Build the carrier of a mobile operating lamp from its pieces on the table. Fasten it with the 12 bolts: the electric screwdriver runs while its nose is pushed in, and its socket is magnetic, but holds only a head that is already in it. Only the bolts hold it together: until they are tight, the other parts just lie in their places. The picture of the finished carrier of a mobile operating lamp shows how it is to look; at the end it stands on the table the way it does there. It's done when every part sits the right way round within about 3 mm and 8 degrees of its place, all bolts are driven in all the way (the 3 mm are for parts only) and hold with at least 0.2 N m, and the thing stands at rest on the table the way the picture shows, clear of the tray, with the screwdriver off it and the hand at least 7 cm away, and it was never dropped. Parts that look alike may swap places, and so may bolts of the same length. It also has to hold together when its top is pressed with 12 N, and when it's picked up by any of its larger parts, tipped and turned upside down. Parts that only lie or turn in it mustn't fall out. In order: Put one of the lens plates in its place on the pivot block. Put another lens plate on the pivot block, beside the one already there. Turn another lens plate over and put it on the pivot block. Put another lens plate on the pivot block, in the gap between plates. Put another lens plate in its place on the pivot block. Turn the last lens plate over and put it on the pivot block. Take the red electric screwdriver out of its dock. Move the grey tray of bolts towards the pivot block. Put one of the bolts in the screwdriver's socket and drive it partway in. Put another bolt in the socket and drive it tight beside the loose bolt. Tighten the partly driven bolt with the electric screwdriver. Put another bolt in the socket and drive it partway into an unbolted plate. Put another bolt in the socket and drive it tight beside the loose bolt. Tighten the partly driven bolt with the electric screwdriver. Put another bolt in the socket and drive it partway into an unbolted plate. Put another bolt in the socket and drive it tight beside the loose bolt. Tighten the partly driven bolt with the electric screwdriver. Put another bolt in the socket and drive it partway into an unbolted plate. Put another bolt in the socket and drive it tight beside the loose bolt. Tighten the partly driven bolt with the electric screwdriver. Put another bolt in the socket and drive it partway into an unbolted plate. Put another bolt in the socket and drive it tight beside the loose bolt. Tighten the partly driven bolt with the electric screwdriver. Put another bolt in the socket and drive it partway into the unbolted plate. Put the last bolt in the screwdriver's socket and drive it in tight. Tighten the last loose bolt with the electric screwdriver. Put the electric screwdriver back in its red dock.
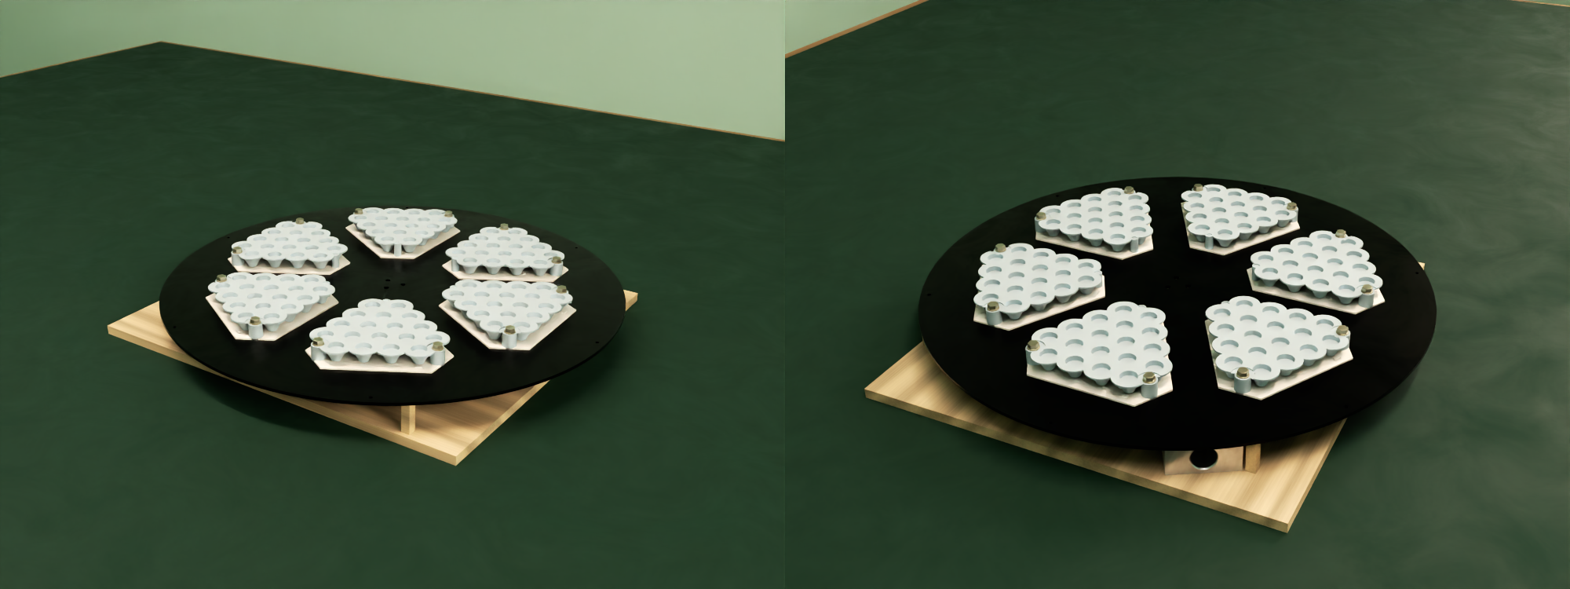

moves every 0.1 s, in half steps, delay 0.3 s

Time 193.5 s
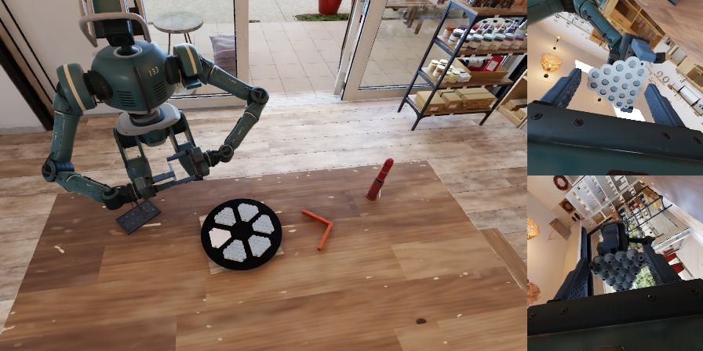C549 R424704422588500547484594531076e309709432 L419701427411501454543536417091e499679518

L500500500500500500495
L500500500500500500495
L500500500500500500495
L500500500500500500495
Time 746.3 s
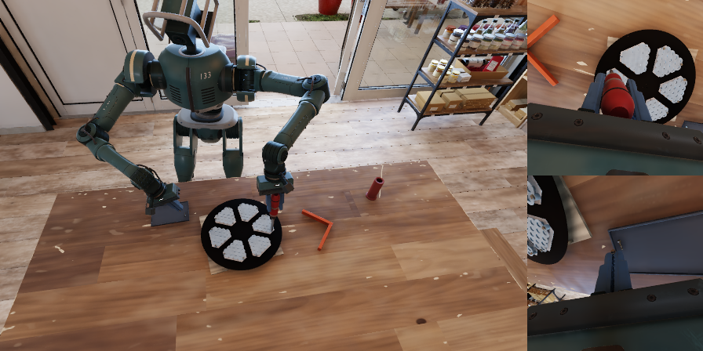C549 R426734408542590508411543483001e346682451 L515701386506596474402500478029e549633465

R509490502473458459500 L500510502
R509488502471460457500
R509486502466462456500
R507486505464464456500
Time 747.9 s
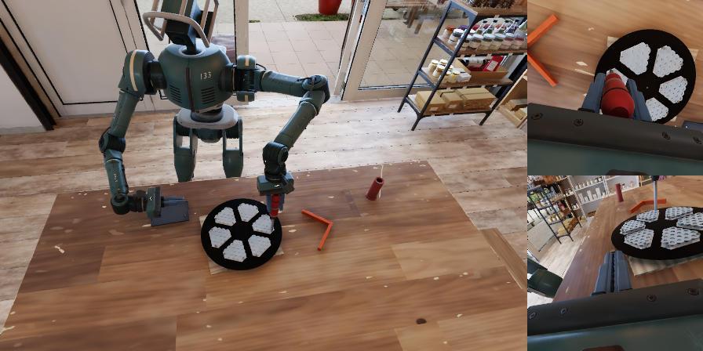C549 R431722410597514520520502402001e349707468 L515701386505596474402499478029e549633465

hold
hold
L500504502
L500498500
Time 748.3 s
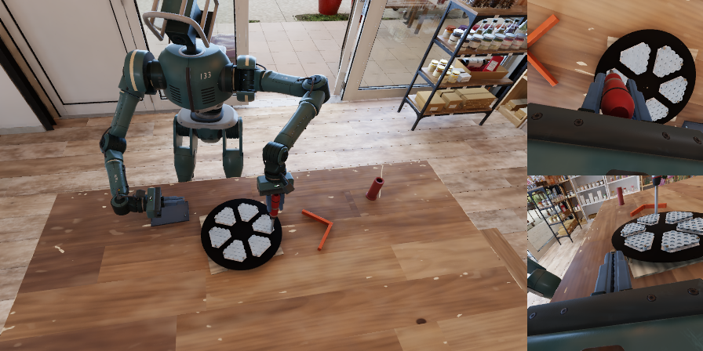C549 R431722410597513521521500402001e350707468 L515701386505596474402499478029e549633465

L500496500502496500500
L500498500502490500500
L500496502
L500492502
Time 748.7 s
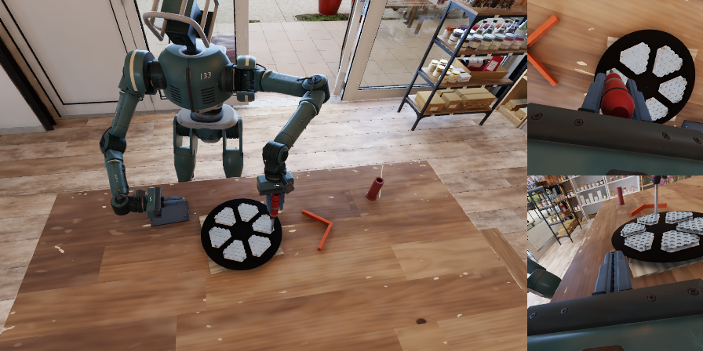C549 R431722410597513521521501402001e350707468 L515700386505596474402500478029e549633465

L500488502
L500486500
L498490500
hold
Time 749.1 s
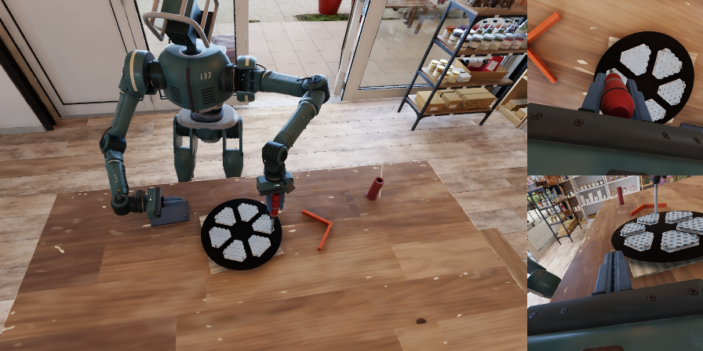C549 R431722410597513521521501402001e350707468 L516700386506596475404500474029e549633465

hold
hold
hold
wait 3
L498496502
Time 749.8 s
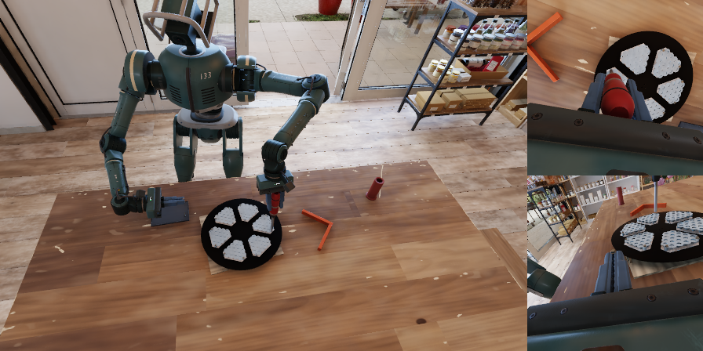C549 R431722410597513521521501402001e350707468 L515699386507597475403500474029e548632465

L497492507
L495490513
L492492522
L489494533498502500500
L487494544498504500500e517492525
L484496548500506500500
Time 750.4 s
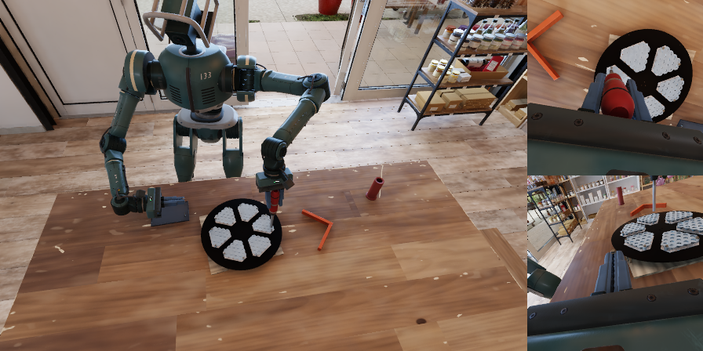C549 R431722410597513521521501402001e350707468 L515697388507597475404500474029e549632466

L483500546
L485504538500502500500
L489502527500502500500
R500500500 L495502515
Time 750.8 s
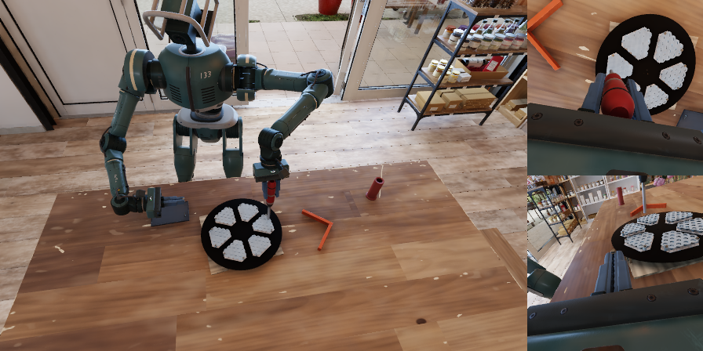C549 R431722410597513521521501402001e350706468 L512697398506596474403500477029e553631471

L497502507
hold
hold
hold
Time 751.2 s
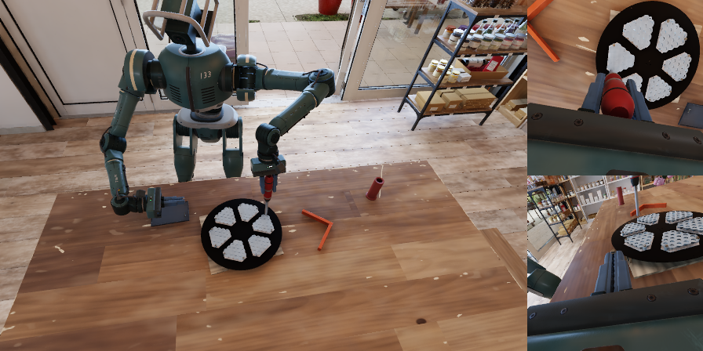C549 R431722410597513521521501402001e350707468 L510697403506596474403500478029e555632474

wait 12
L500500500
L500502500
L502504500e502510500
L500504500
L500502500
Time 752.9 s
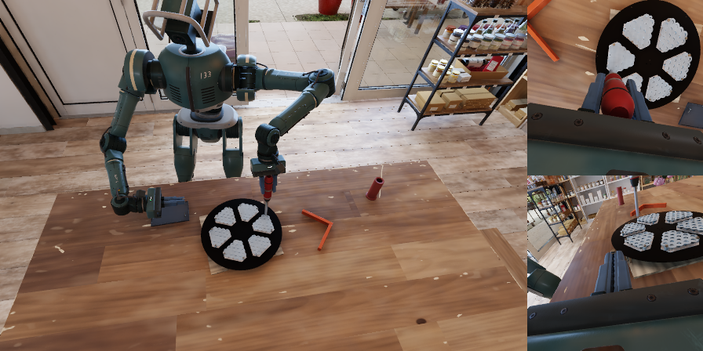C549 R431722410597513521521501402001e350707468 L510698403506596474402500478029e555632474

L500500500
L500502502
L502502502
hold
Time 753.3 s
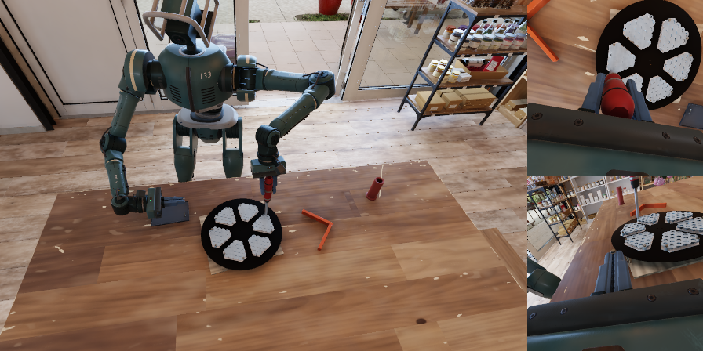C549 R432722410597513521521501402001e350707468 L510699403506596474403500478029e555633473

hold
hold
hold
L500498500500502498500
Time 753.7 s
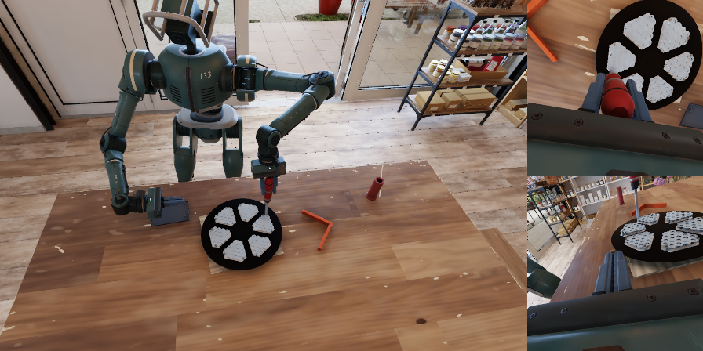C549 R431722410597513521521501402001e350707468 L510699403505596474403499478029e556634474

hold
hold
hold
hold
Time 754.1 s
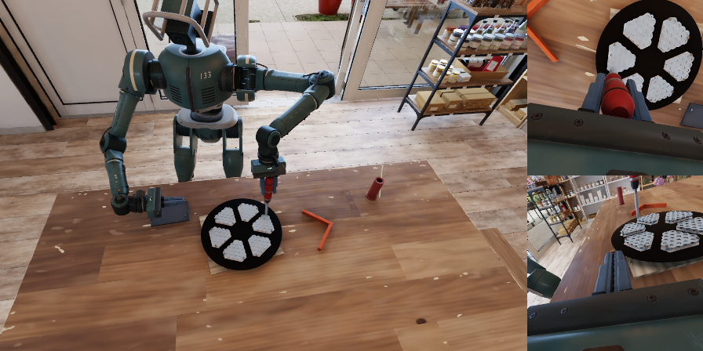C549 R431722410597513521521501402001e350707468 L510699403505596474402500479029e556634474

hold
hold
hold
hold
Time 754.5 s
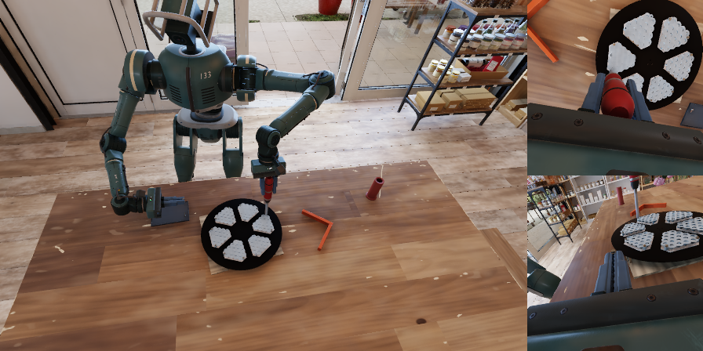C549 R431722410597513521521501402001e350707468 L510699403505596474402500479029e556634474

hold
hold
L500502502
L500504502
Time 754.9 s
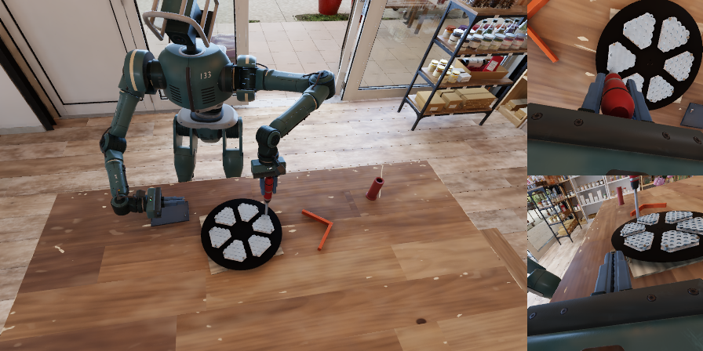C549 R431722410597513521521501402001e350707468 L510699403505596474402500479029e556634474

L502504502
L502506502
L502508502
L500508502
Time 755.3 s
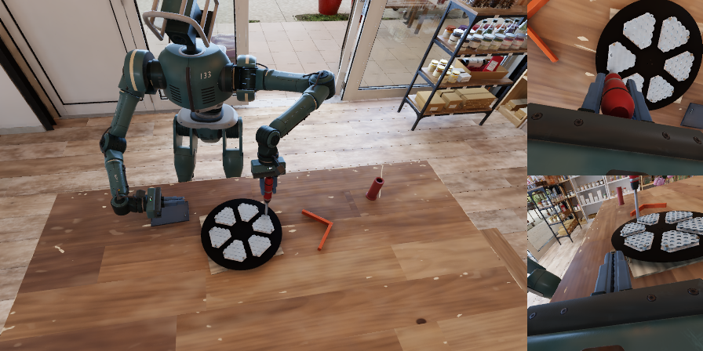C549 R431722410597513521521501402001e350707468 L510700403506596473402500479029e556634474

L500510502
hold
L502510502
hold
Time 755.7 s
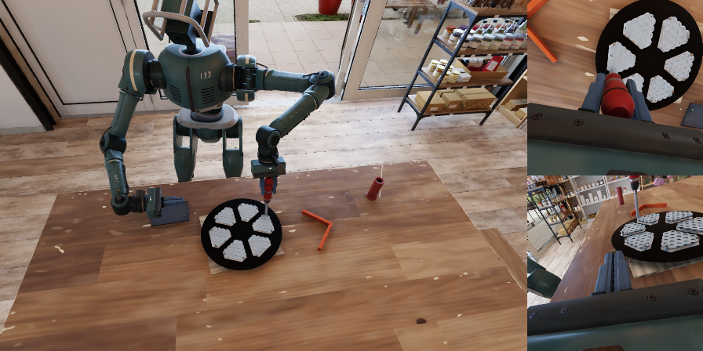C549 R431722410597513521521501402001e350707468 L510700403505596473402500479029e556634474

hold
hold
hold
hold
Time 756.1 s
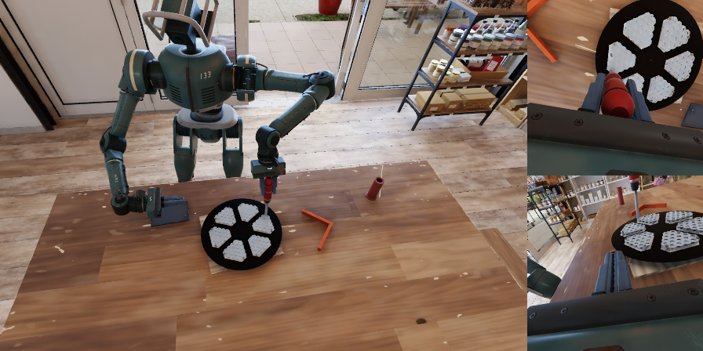C549 R431722410597513521521501402001e350707468 L510700403506596473402500479029e556634474

hold
hold
L502510502
hold
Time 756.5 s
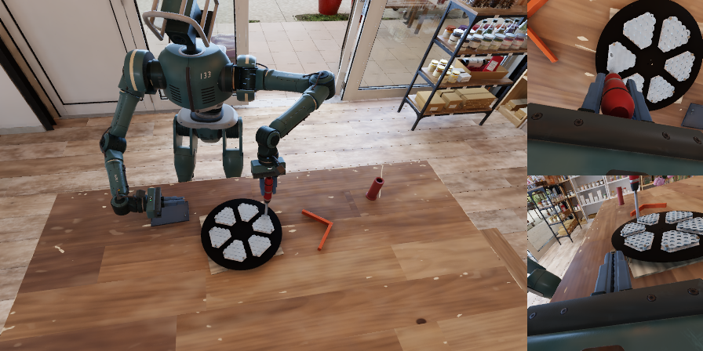C549 R431722410597513521521501402001e350707468 L510700403506596473402500479029e556634474

hold
hold
hold
hold
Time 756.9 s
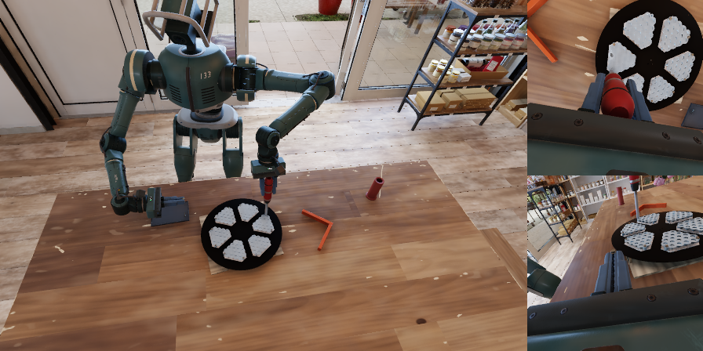C549 R431722410597513521521501402001e350707468 L510701403506596473402500479029e556634474

L502508500
hold
hold
hold
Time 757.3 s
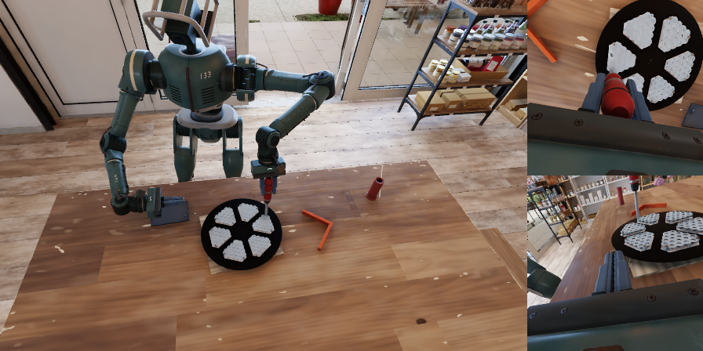C549 R431722410597513521521501402001e350707468 L510701403506596473402500479029e556634474

L502508502
hold
hold
hold
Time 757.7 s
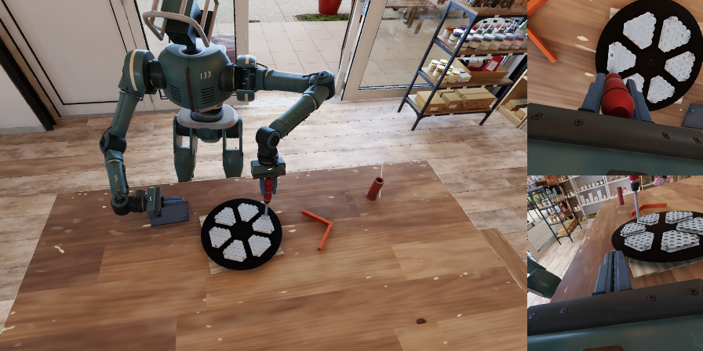C549 R431722410597513521521501402001e350707468 L510701403506596473402500479029e556634474

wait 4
L500504500
L500500500502496498500
L500500500502492500500
L502502500500490500500
L500498502
L498494502
L500490500
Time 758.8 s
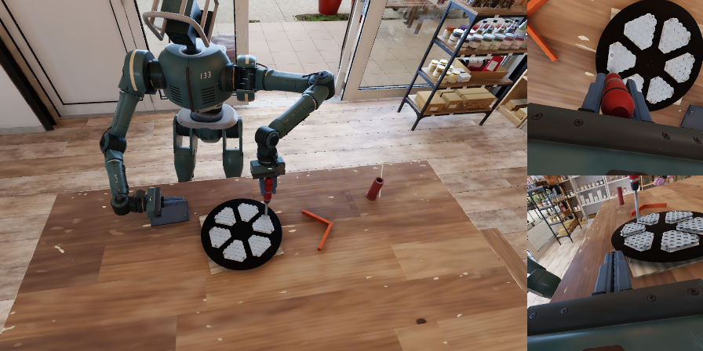C549 R431722410597513521521501402001e350707468 L510700403507596474403500476029e555634473

L500488500
hold
hold
hold
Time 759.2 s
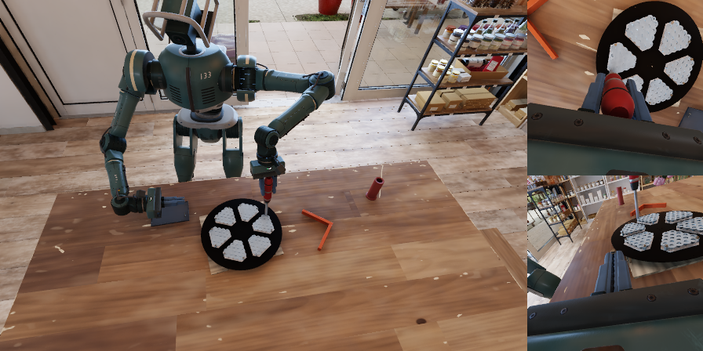C549 R432722410597513521521501402001e350707468 L510700403507596474404500473029e555634473

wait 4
L500496500
L502490500
L498482498
L487472499500502500500
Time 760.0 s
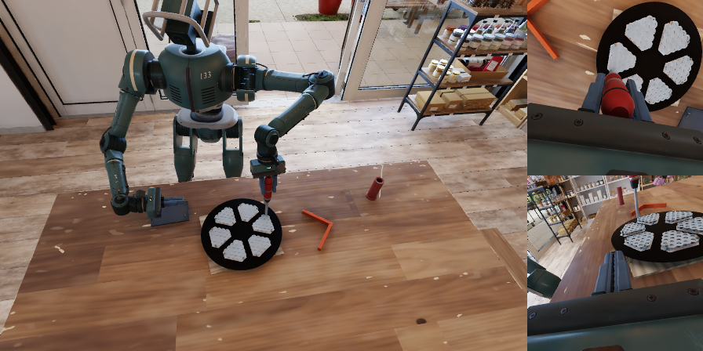C549 R431722410597513521521501402001e350707468 L510699403507596474404500473029e555633473

L469466500502508500500
L447468501502512500500
L425472501500516500500
L411476502500520500500
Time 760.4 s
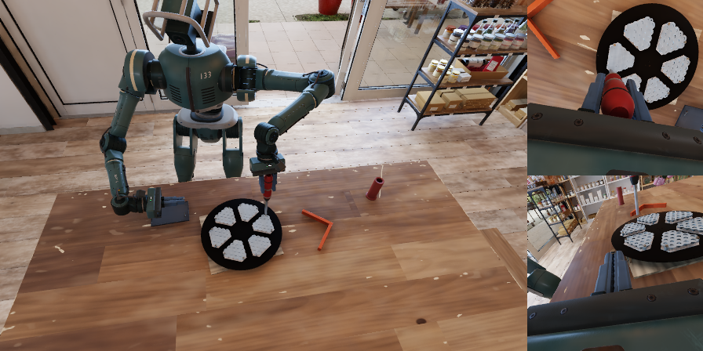C549 R432722410597513521521501402001e350707468 L510696403507596474404500474029e555632473

L405478506502524502500
L403478506502524502500
L401478506500524500500e447474460
L399478507500524500500
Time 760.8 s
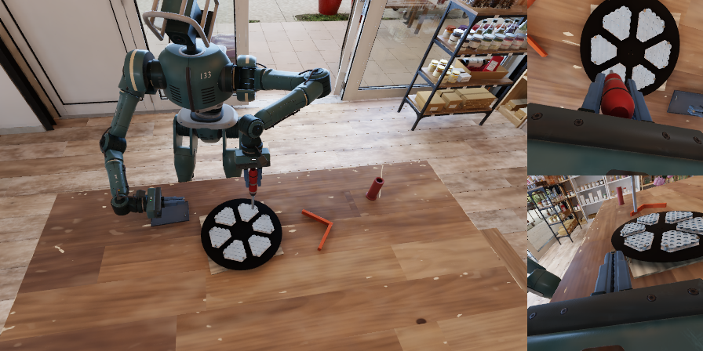C549 R432722410597513521521501402001e350707468 L494689403504596474401501486029e548628467

L397478505500524502500
L396476503498524502500e433478463
L396472503498524500500
L395472506498524500500
